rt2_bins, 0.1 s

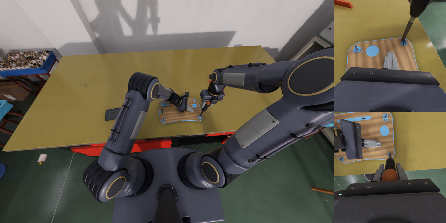R 393 -272 163, 2 0 -100, 0 -100 0, 34. L 446 -221 26, -20 -75 -63, -97 26 0, 0. Base. Camera 40 -7 718, 51 -4 -86, -9 -100 0

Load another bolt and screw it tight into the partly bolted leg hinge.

0 128 128 128 128 128 128 199 128 128 128 128 128 128 245 128 128 128
